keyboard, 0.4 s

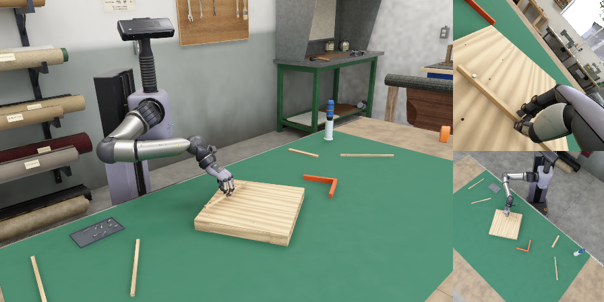R -24 589 1103, 11 99 2, 78 -8 -62, 2, tips 13 30 104, 20 45 106, 6 45 105, -8 35 51. Base. Camera 654, -2 37 93, 100 4 0

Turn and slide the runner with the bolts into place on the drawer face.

> a19 r1 s12 q11 x2
